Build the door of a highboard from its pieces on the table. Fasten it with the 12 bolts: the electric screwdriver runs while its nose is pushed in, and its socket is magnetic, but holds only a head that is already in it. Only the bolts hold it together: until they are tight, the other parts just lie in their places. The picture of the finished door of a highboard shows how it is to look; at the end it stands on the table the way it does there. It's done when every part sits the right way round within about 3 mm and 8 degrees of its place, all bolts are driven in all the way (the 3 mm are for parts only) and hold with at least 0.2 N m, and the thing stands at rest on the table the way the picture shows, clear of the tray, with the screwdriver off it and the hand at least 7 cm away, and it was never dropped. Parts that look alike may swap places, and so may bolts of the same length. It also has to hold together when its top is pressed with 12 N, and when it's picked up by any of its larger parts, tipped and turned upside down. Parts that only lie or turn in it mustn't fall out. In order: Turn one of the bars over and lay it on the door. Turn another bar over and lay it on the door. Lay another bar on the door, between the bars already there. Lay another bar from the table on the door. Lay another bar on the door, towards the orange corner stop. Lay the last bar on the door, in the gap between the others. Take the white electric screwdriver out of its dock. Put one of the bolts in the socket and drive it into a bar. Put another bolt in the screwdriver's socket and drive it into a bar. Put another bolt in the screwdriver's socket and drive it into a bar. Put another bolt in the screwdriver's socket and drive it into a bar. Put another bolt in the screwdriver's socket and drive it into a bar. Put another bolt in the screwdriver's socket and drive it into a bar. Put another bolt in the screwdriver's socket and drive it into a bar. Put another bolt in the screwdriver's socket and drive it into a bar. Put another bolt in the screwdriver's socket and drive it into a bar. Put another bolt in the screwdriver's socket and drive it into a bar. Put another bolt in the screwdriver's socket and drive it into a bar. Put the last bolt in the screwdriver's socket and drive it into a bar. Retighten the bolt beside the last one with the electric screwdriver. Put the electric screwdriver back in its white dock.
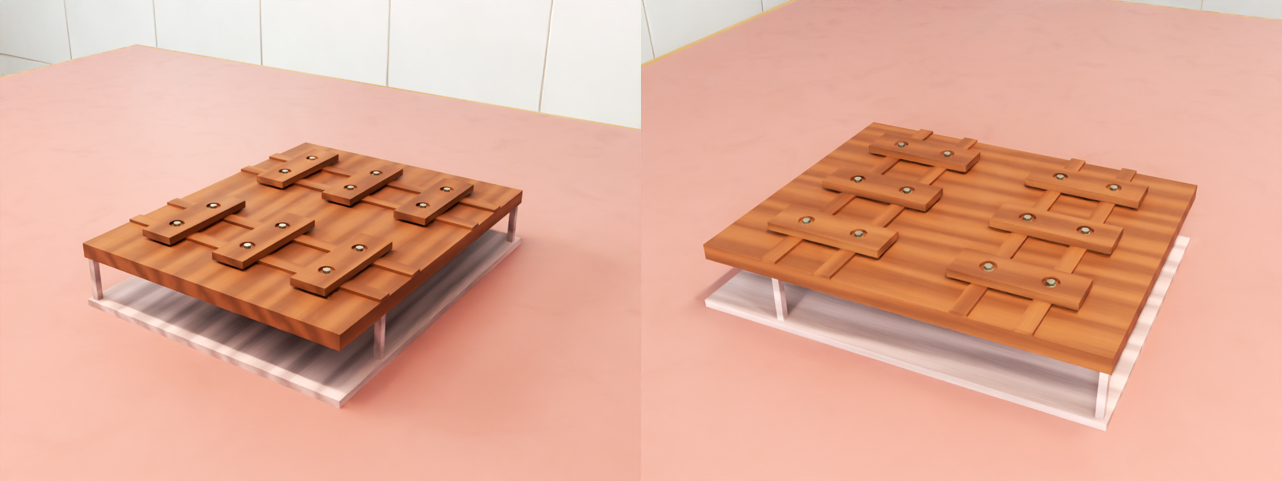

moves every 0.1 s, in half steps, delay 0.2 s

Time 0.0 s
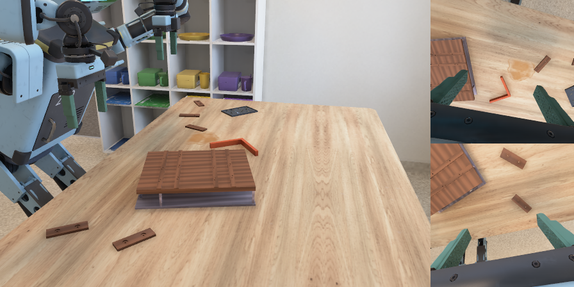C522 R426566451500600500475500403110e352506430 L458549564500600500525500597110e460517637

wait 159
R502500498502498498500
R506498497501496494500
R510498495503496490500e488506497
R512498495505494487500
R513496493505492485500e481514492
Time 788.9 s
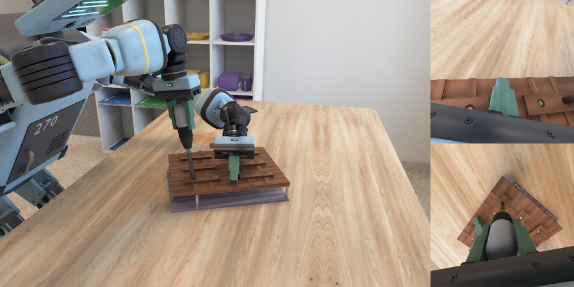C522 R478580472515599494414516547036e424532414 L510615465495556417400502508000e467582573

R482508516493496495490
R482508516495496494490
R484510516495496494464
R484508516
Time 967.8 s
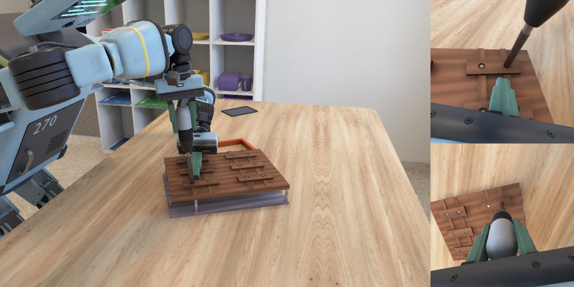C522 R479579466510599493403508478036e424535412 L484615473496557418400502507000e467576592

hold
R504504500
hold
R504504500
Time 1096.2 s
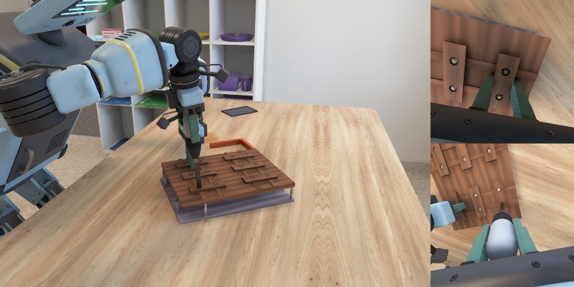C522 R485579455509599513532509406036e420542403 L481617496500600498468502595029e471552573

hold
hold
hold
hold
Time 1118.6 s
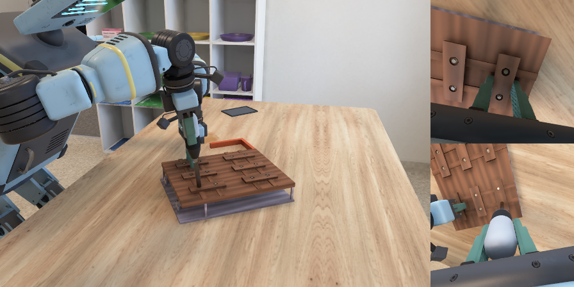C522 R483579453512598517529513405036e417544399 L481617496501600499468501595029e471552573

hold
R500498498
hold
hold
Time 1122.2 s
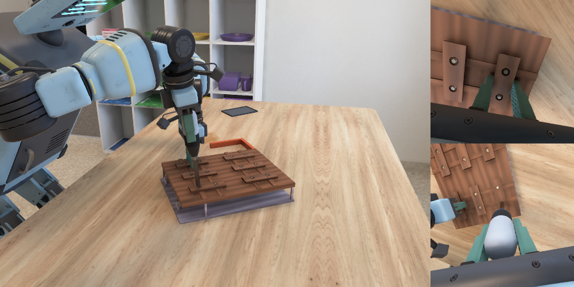C522 R483578452511598516529512405036e417543399 L481617496501600499468501595029e471552573

hold
hold
hold
hold
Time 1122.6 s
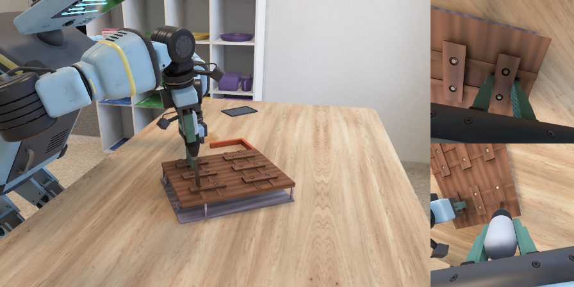C522 R483578452511598516529512405036e417543399 L481617496501600499468501595029e471552573

hold
hold
hold
hold
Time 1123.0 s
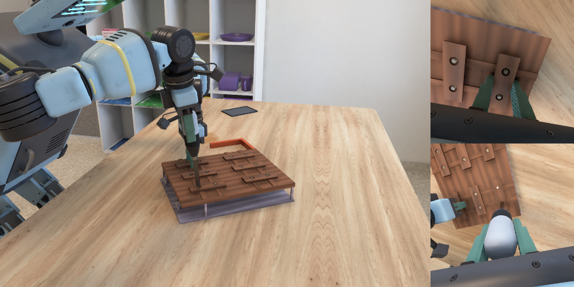C522 R483578452511598516529512405036e417543399 L481617496501600499468501595029e471552573

hold
R502496500
hold
R502494498
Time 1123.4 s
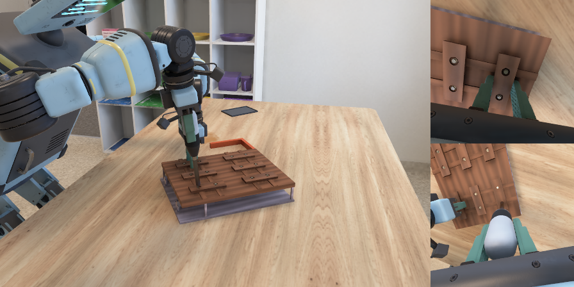C522 R483578452511598516529512405036e417543400 L481617496501600499468501595029e471552573

R500494498
R500494498
hold
R502496498
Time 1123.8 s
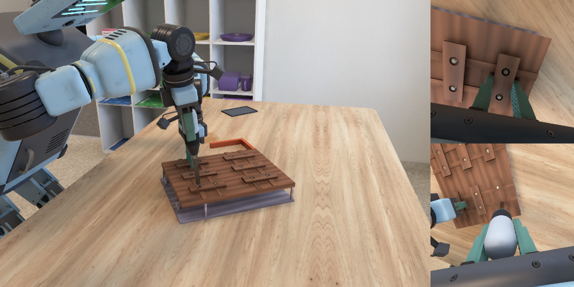C522 R483576452511598516529512405036e417543399 L481617496501600499468501595029e471552573

hold
hold
R502500500
hold
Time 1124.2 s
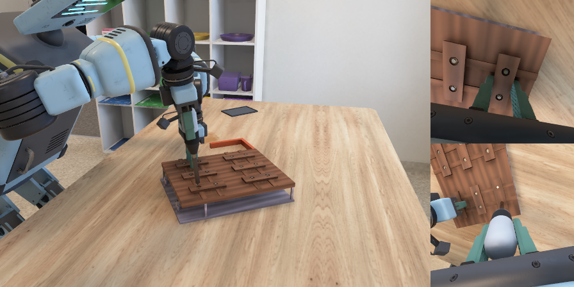C522 R483576452511598516529512405036e417543399 L481617496501600499468501595029e471552573

hold
hold
hold
hold
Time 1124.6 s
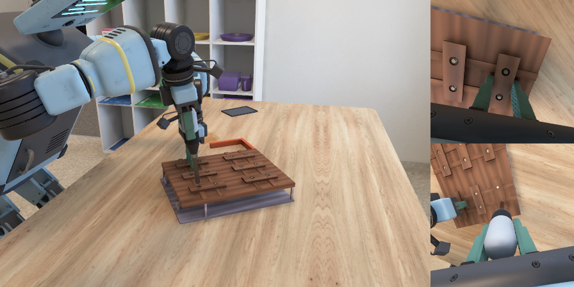C522 R483576452511598516529512405036e417543399 L481617496501600499468501595029e471552573

hold
R502496500
R502494498
R502492498
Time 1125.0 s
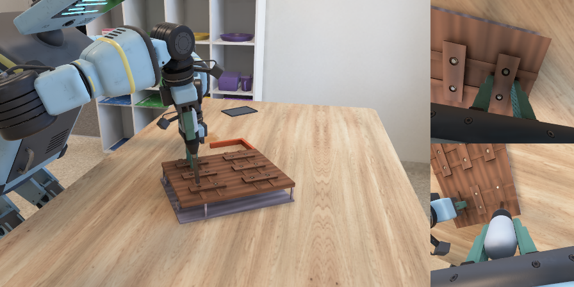C522 R483576452511598516529512405036e417543400 L481617496501600499468501595029e471552573

R500494498
R500494500
R502494498
hold
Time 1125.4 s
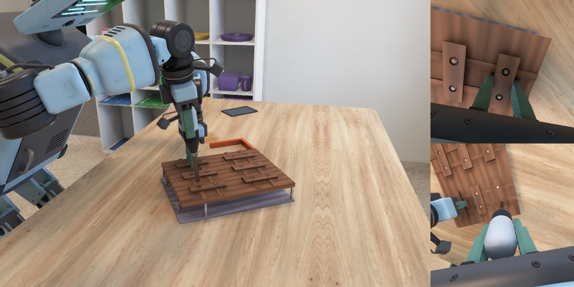C522 R482575452511598516529512405036e417542400 L481617496501600499468501595029e471552573

R502498500
hold
hold
hold
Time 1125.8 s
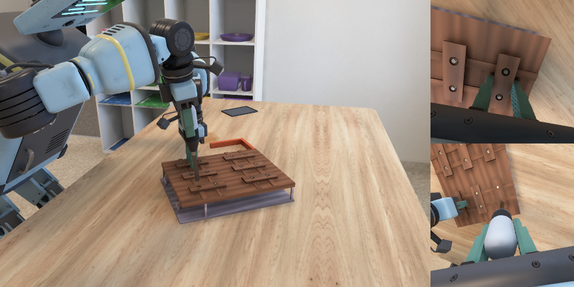C522 R482574452511598516529512405036e417542400 L481617496501600499468501595029e471552573

hold
hold
hold
hold
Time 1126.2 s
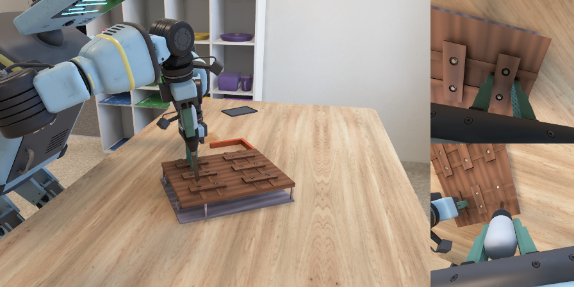C522 R482574452511598516529512405036e417542400 L481617496501600499468501595029e471552573

R502496498
R502492498
R502490498
R500492498
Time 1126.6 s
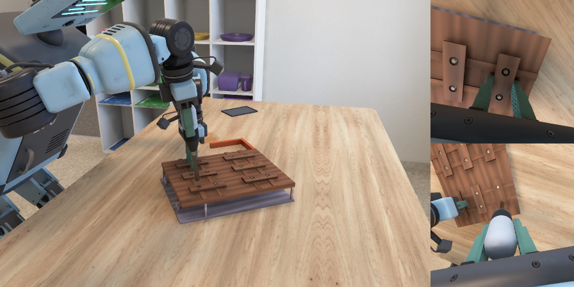C522 R482574452511598516529512405036e417541400 L481617496501600499468501595029e471552573

R500492498
R502492498
hold
hold
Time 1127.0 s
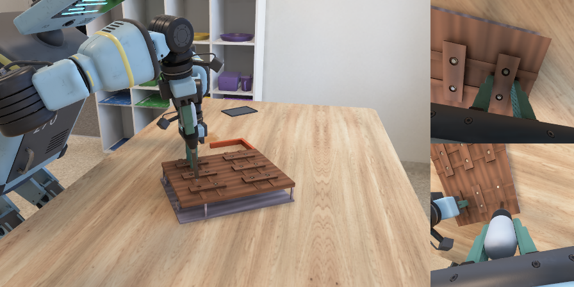C522 R482572452511598516529512405036e416541400 L481617496501600499468501595029e471552573

hold
hold
hold
hold
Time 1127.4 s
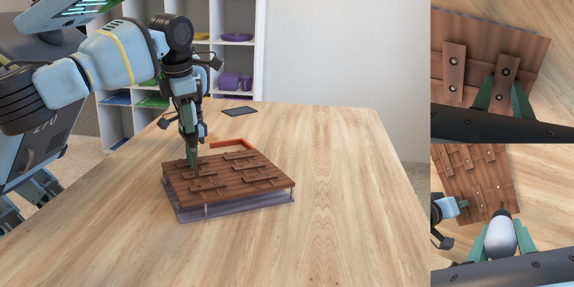C522 R482572452511598516529512405036e417541400 L481617496501600499468501595029e471552573

hold
hold
hold
hold
